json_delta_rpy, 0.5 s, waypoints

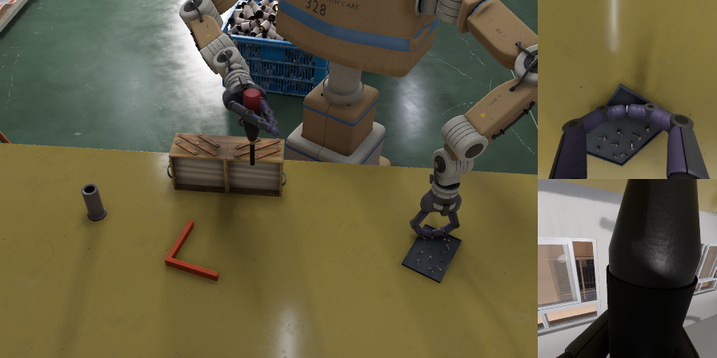R 612 105 1115, 64 76 0, -76 64 -1, 0, tips 0 23 143, 0 30 158. L 351 446 761, 7 5 -100, -60 80 0, 0, tips 0 8 129, 0 -9 130. Base. Camera 1282 576 1781, -60 -39 -70, -56 83 1

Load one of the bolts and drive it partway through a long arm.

{"right": {"position": {"x": -0.3, "y": 0.2, "z": 0.4}, "rotation": {"roll": -0.3, "pitch": 0.3, "yaw": 0.0}, "thumb": {"thumb_x": 1.0, "thumb_y": 39.0, "thumb_z": -42.0}, "index": {"index_x": -1.0, "index_y": -61.0, "index_z": -22.0}}, "left": {"position": {"x": -0.9, "y": 1.0, "z": 2.0}, "rotation": {"roll": 0.1, "pitch": 0.1, "yaw": 0.0}, "thumb": {"thumb_x": 0.0, "thumb_y": -0.6, "thumb_z": 0.1}, "index": {"index_x": 0.0, "index_y": 4.5, "index_z": -1.2}}, "base": {"forward": 0.0, "left": 0.1, "turn_left": 0.0}}
